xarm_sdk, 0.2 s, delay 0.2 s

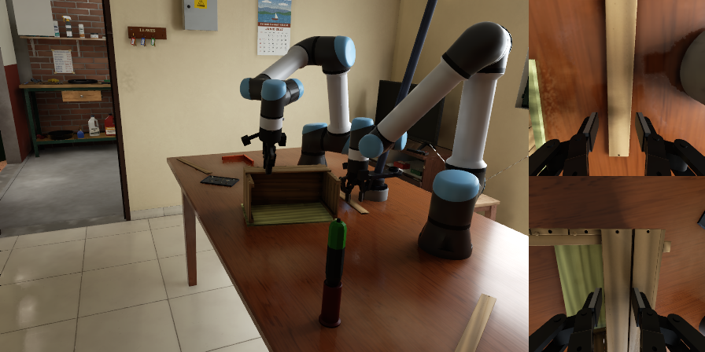R 474 -2 178, -4 -21 -98, -20 -96 22, 38. L 134 51 40, 0 0 -100, -100 9 0, 47. Camera 963 1176 561, -36 -88 -31, -93 37 2
right.set_servo_cartesian([473.7, -2.4, 178.1, 167.6, -0.4, -11.8])
right.set_gripper_position(375)
left.set_servo_cartesian([134.0, 50.8, 40.2, 179.8, 0.1, -95.4])
left.set_gripper_position(464)

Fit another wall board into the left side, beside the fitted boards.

right.set_servo_cartesian([473.9, -6.2, 180.1, 167.6, -0.4, -11.8])
